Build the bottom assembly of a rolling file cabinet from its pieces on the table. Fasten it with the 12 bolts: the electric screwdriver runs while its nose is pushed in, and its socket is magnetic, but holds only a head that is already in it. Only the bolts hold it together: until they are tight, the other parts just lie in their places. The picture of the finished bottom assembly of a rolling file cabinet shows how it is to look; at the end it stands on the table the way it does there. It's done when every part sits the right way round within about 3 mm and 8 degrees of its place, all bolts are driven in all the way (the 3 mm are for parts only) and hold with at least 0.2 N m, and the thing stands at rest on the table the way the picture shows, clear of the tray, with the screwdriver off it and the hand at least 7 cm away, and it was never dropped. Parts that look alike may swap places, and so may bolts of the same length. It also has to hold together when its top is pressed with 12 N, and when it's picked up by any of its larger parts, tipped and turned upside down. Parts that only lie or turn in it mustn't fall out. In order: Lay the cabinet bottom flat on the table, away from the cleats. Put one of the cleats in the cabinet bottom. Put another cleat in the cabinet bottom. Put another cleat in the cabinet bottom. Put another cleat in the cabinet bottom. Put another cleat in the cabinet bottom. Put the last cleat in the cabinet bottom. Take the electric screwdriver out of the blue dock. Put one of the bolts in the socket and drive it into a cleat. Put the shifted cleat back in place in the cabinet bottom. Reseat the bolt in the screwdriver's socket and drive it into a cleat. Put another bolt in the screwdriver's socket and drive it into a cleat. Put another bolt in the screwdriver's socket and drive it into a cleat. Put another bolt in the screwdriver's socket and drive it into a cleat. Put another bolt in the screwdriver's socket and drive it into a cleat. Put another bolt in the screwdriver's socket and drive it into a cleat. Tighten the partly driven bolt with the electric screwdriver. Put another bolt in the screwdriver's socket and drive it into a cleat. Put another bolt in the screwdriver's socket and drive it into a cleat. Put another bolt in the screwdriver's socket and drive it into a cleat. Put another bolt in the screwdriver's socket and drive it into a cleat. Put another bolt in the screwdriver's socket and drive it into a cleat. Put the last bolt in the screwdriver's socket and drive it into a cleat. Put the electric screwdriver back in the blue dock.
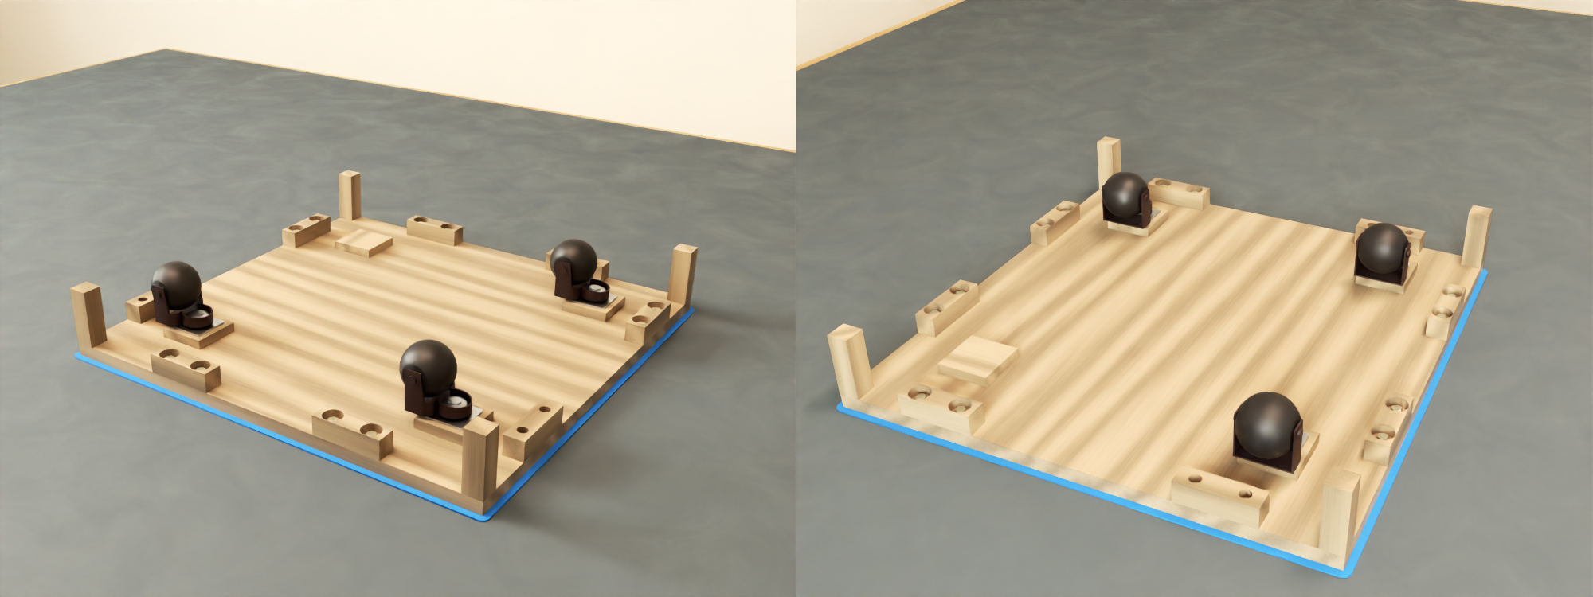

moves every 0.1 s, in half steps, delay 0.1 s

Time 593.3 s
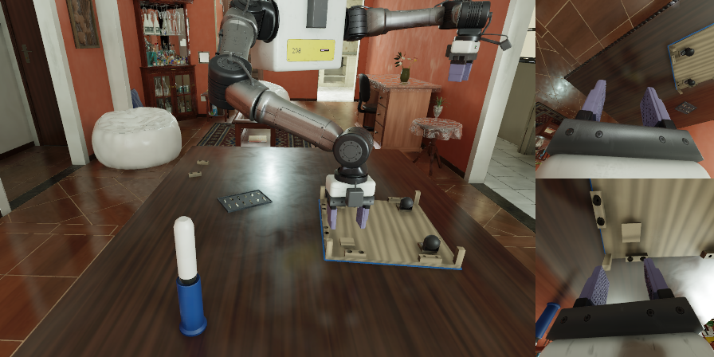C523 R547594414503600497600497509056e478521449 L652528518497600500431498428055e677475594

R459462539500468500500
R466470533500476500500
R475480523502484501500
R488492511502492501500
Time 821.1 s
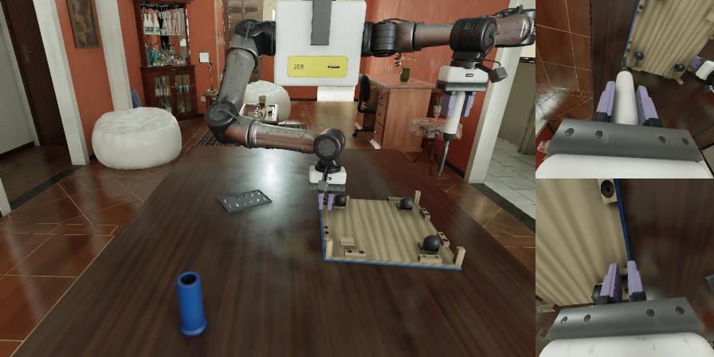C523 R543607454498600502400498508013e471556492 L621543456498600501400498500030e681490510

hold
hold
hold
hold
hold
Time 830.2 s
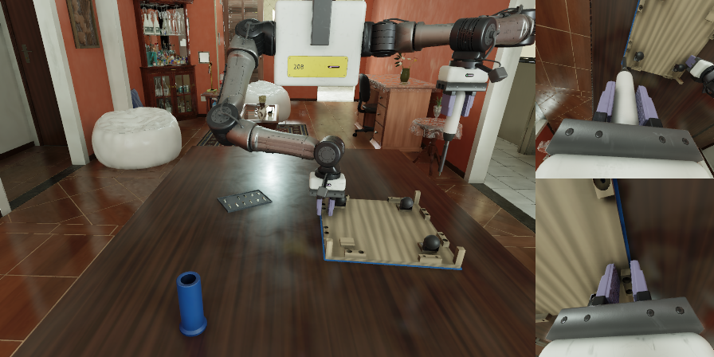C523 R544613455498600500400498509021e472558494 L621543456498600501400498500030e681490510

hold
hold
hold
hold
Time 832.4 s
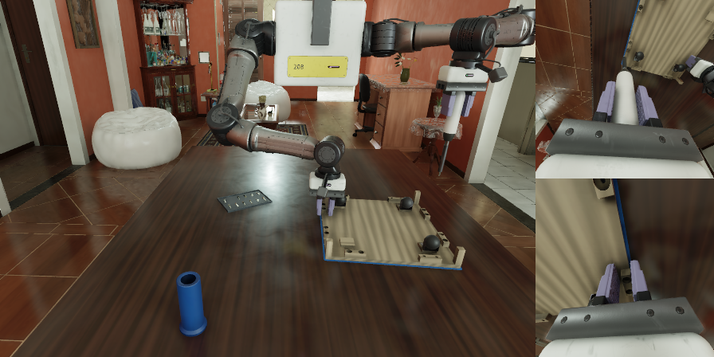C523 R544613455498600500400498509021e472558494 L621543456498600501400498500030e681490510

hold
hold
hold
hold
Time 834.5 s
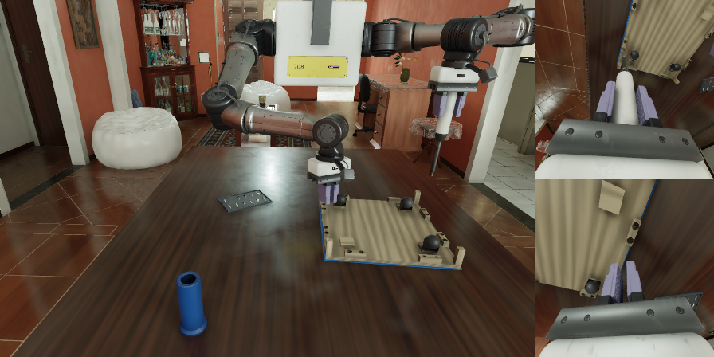C523 R542594435501600496411499454010e471542483 L614543456498600501400498500030e677490505

R475490443487436487500 L398498490
R471494454486438480500 L398498488
R467496467483442475500 L401500493
R459498490481450468500 L399498497e424492444
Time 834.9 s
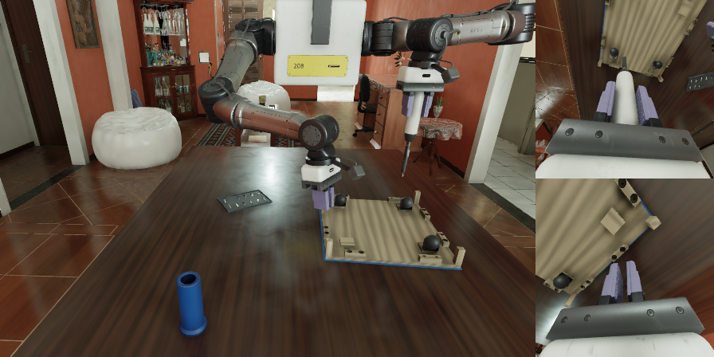C523 R538592424512599491441500419010e468538481 L593543455498600501400498500030e664489492

R454498512480456459500 L399498497
R448502529481464451500 L396496496
R445506544481472445500 L395496498e410494454
R443510561484480444500 L396496496
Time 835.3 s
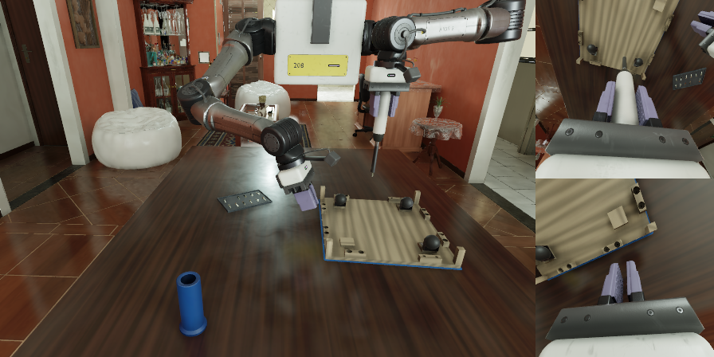C523 R529591426542590486470500405010e450542490 L572543454498600502400498500030e648488481

R442512575484486442500 L399498493
R446512583487492440500 L401498493
R450510584489494441500e439558621 L403496494e409496477
R458508572492496451500 L402500496
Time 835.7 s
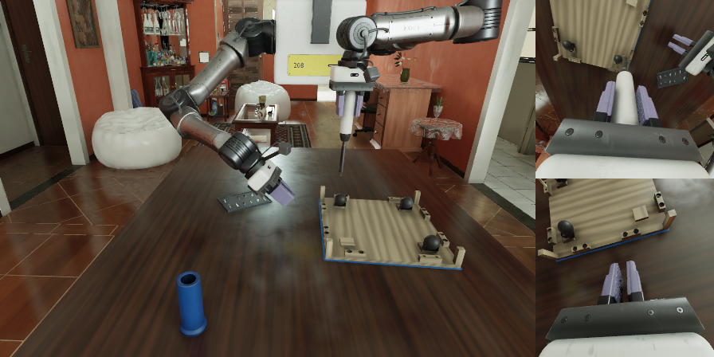C523 R517593440575564483480498402010e432551511 L551542453498600502400498500030e629488473

R468508557494498462500 L399502497
R480504533495500477500 L396500496
L394500495e396502496
L403498494
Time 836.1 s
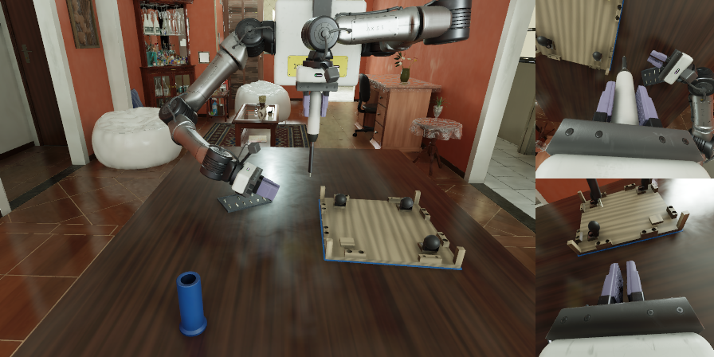C523 R509594452590540482481498402010e426560528 L530543453498600502400498500030e608488470

R501500498501498498500 L417496495
L442502497
R501502503 L466508499
L486508497
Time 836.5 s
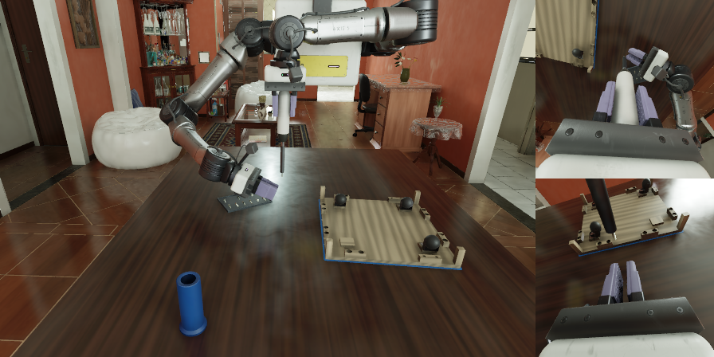C523 R509594452590539482481498402010e426560529 L513543452498600502400498500030e591489471

hold
hold
hold
hold
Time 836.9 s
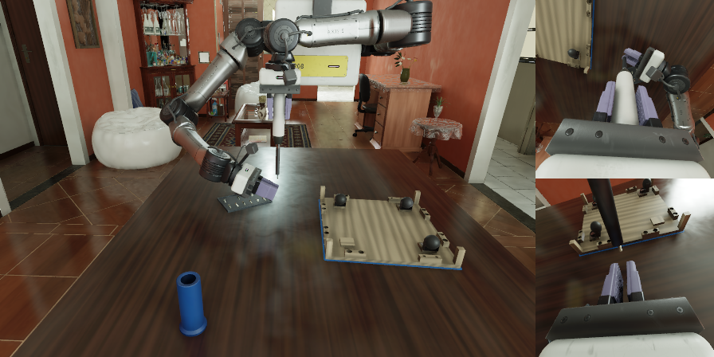C523 R509594452591539482481498402010e426560529 L511544452498600502400498500030e589490471

hold
hold
hold
hold
hold
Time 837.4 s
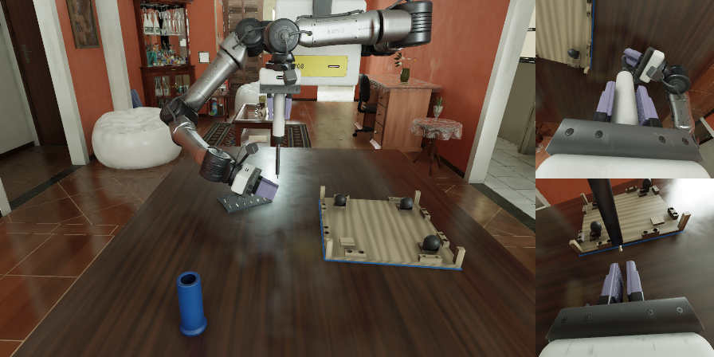C523 R509594452591539482481498402010e426560529 L511544452498600502400498500030e589490471

hold
L500498500
hold
hold
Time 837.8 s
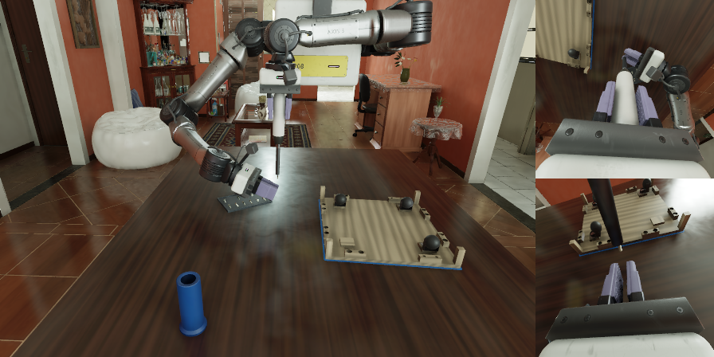C523 R509594452590539482481498402010e426560529 L511544452498600502400498500030e589490471

hold
hold
hold
hold
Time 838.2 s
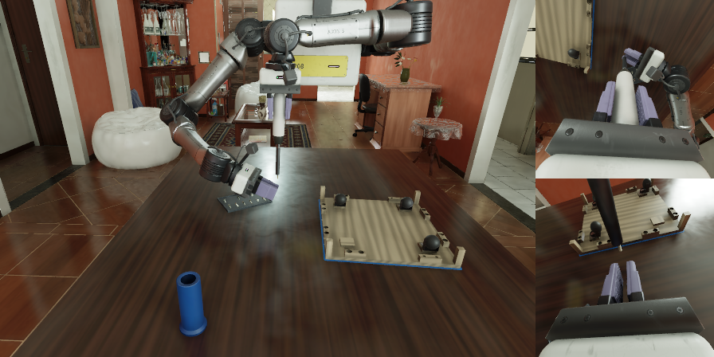C523 R509594452590539482481498402010e426560529 L511544452498600502400498500030e589490471

hold
hold
hold
hold
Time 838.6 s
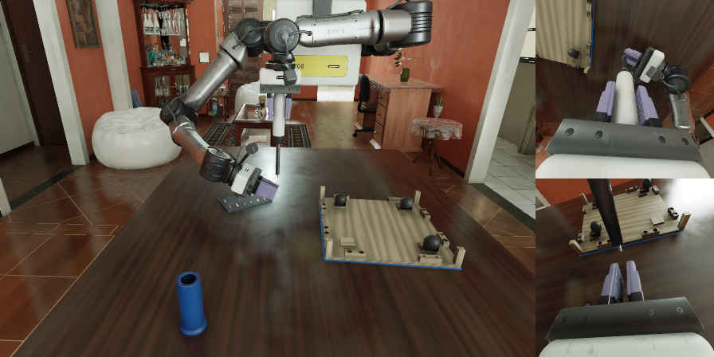C523 R509594452590539482481498402010e426560529 L511544452498600502400498500030e589490471

hold
hold
hold
hold
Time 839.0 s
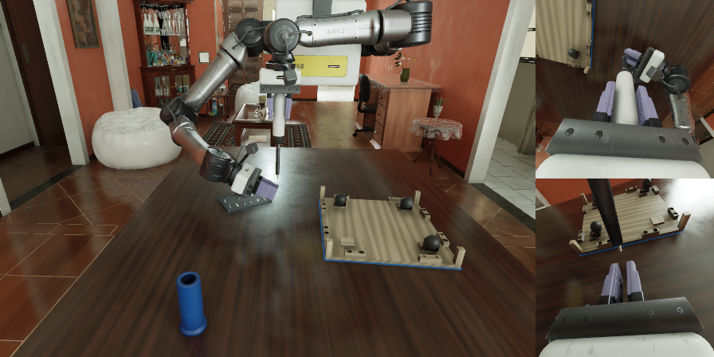C523 R509594452590539482481498402010e426560529 L511544452498600502400498500030e589490471

hold
hold
hold
hold
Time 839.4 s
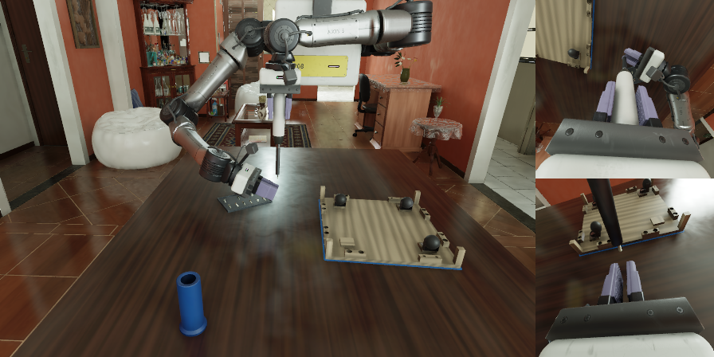C523 R509594452590539482481498402010e426560529 L511544452498600502400498500030e589490471

hold
hold
hold
hold
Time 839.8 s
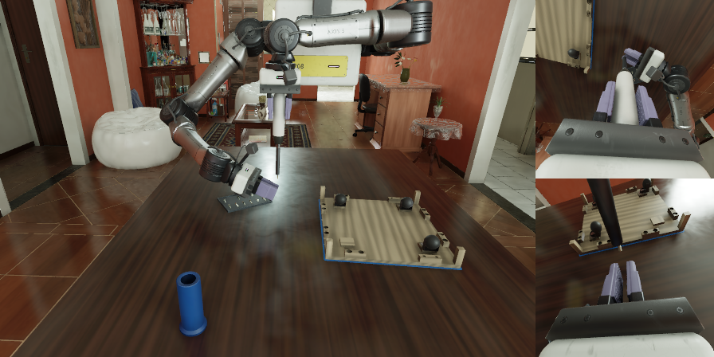C523 R509594452590539482481498402010e426560529 L511544452498600502400498500030e589490471

hold
hold
hold
hold
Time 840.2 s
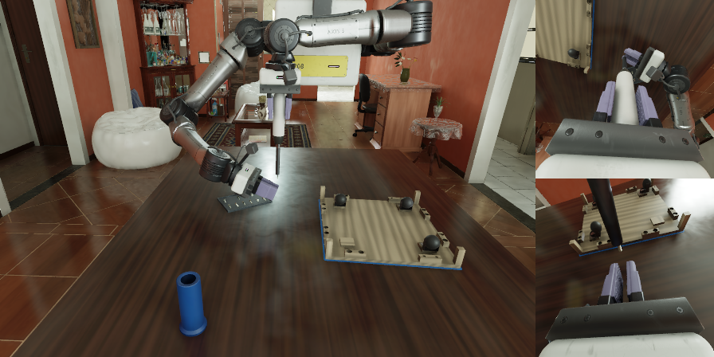C523 R509594452590539482481498402010e426560529 L511544452498600502400498500030e589490471

hold
hold
hold
hold
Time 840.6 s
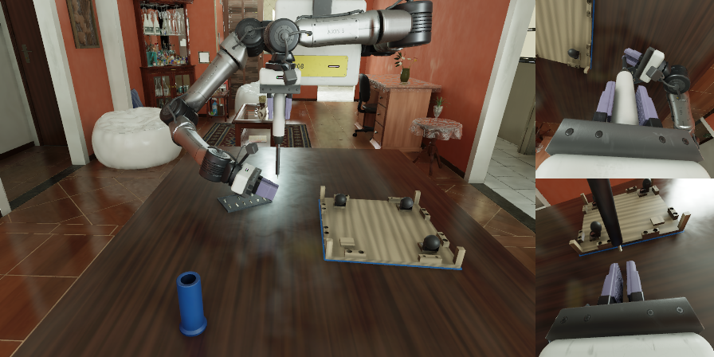C523 R509594452590539482481498402010e426560529 L511544452498600502400498500030e589490471

hold
hold
hold
hold
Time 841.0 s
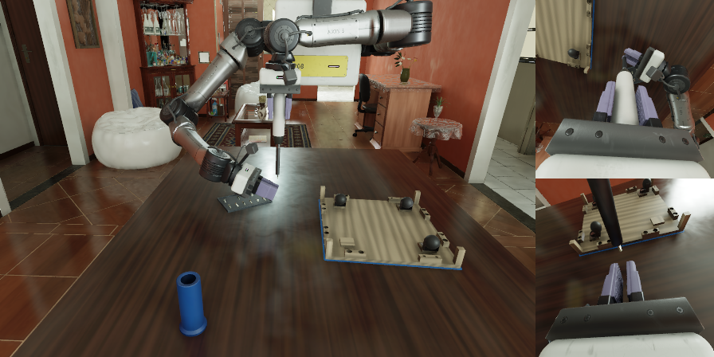C523 R509594452590539482481498402010e426560529 L511544452498600502400498500030e589490471

hold
hold
hold
hold
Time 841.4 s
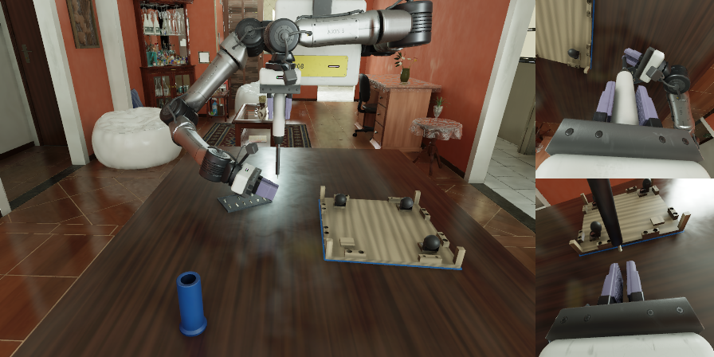C523 R509594452590539482481498402010e426560529 L511544452498600502400498500030e589490471

hold
hold
hold
hold
hold
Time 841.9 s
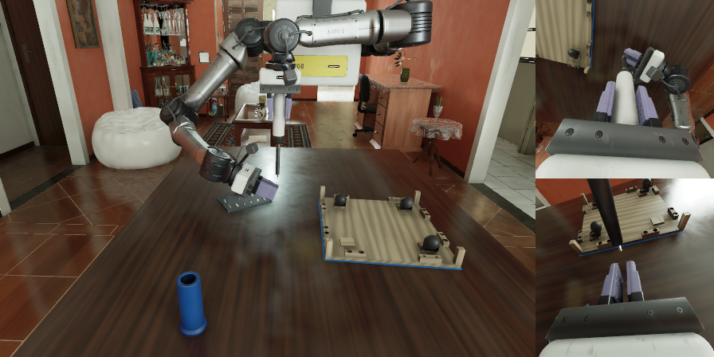C523 R509594452590539482481498402010e426560529 L511544452498600502400498500030e589490471

L500502500
L501516504
L500526506
L501526504
L499518502
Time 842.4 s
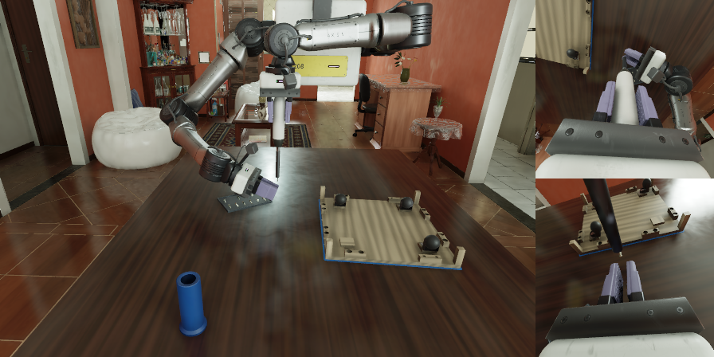C523 R509594452590539482481498402010e426560529 L511547453498600502400498500030e589492471

L500514500e498502499
Re498500499 L500512500
L500512500e497504501
Re494508498 L499514502
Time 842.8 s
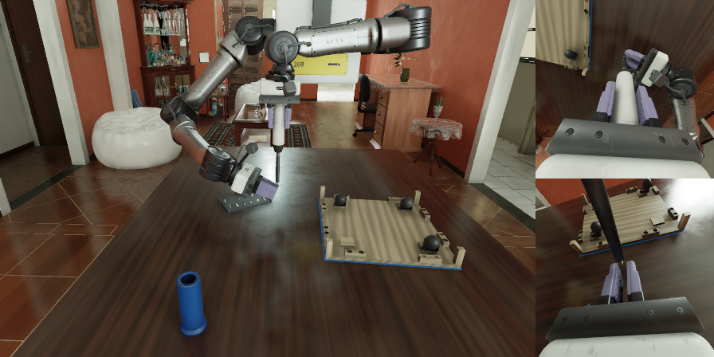C523 R509594452591539482481498402010e427559529 L511551453498600501400498500030e589494471

hold
hold
hold
hold
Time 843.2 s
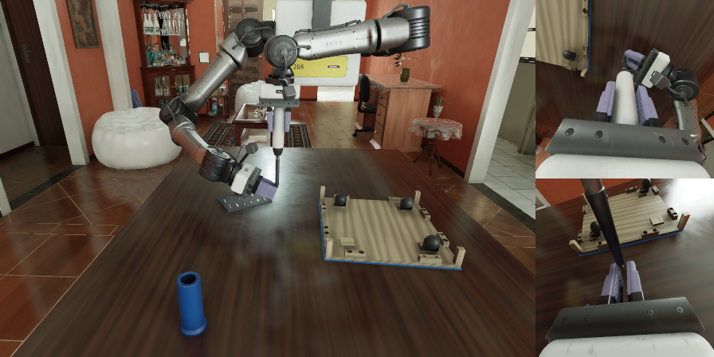C523 R509594452590539482481498402010e426560529 L511553453498600502400498500030e589494471

hold
hold
hold
hold
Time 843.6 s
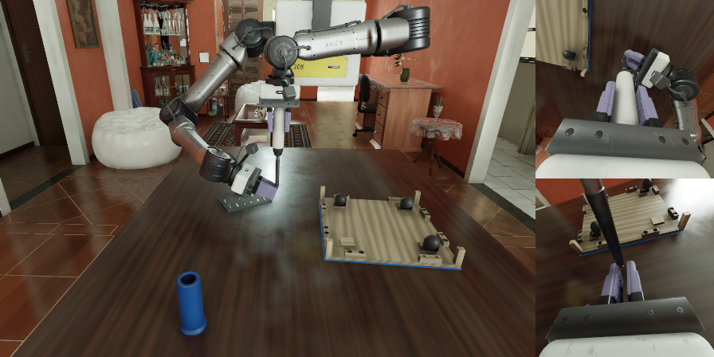C523 R509594452590539482481498402010e426560529 L511553453498600502400498500030e589494471

hold
hold
hold
hold
hold
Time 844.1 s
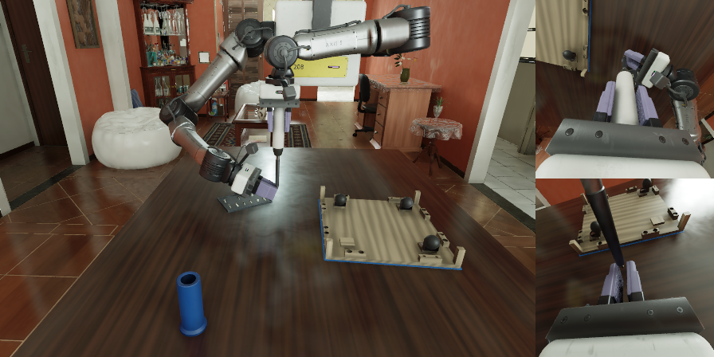C523 R509594452590539482481498402010e426560529 L511553453498600502400498500030e589494471

hold
hold
hold
hold
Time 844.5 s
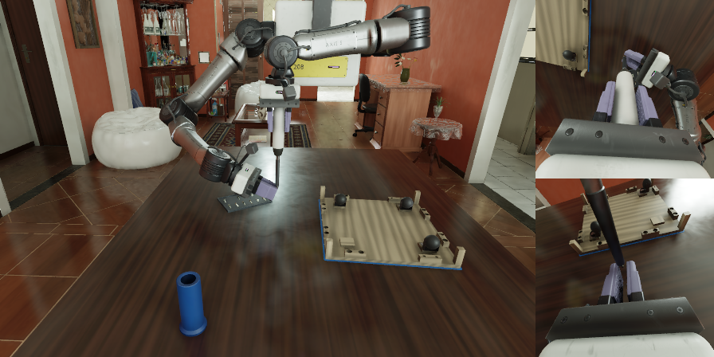C523 R509594452590539482481498402010e426560529 L511553453498600502400498500030e589494471

hold
hold
hold
hold
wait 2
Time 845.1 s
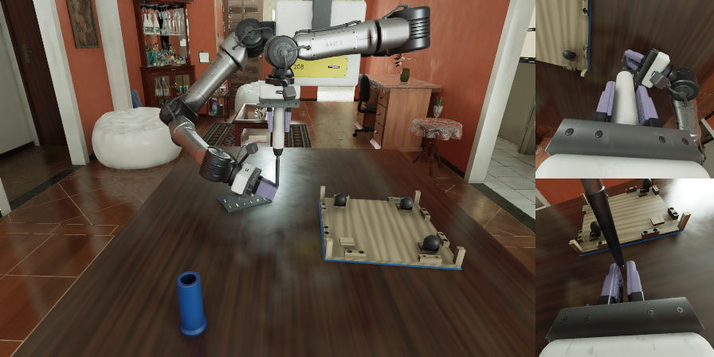C523 R509594452590539482481498402010e426560529 L511553453498600502400498500030e589494471

hold
hold
hold
hold
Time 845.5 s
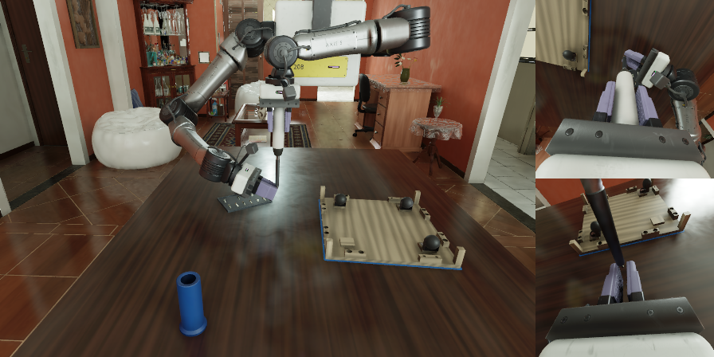C523 R509594452590539482481498402010e426560529 L511553453498600502400498500030e589494471

hold
hold
hold
hold
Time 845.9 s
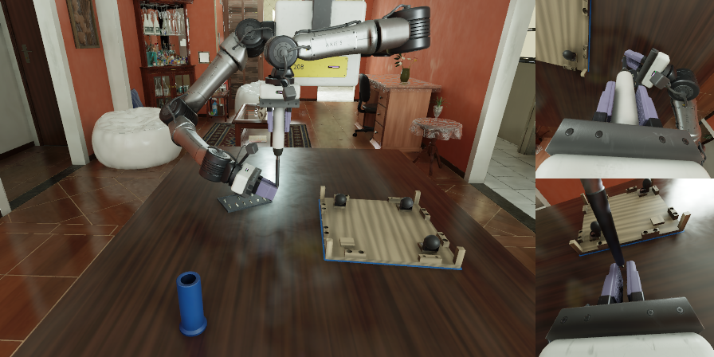C523 R509594452590539482481498402010e426560529 L511553453498600502400498500030e589494471

hold
hold
hold
hold
hold
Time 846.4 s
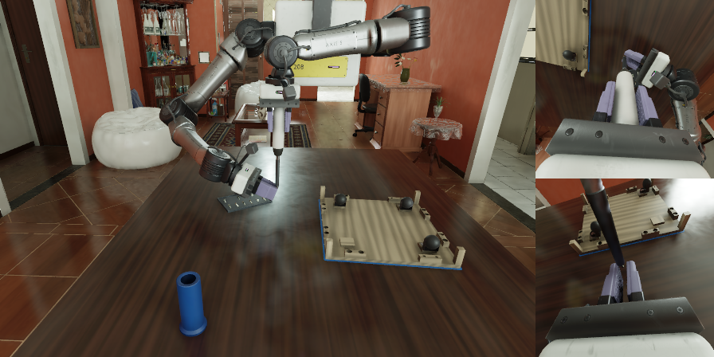C523 R509594452590539482481498402010e426560529 L511553453498600502400498500030e589494471

hold
hold
hold
hold
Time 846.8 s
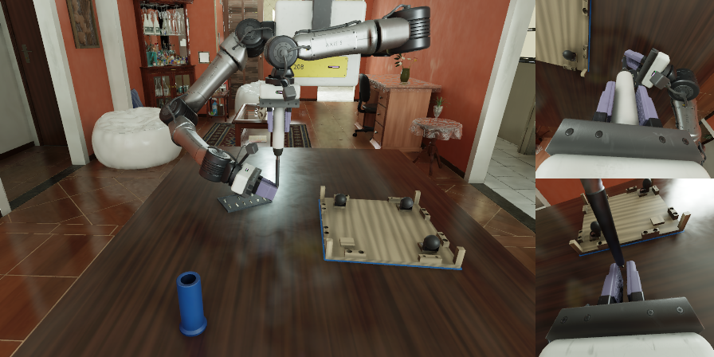C523 R509594452590539482481498402010e426560529 L511553453498600502400498500030e589494471

hold
hold
hold
hold
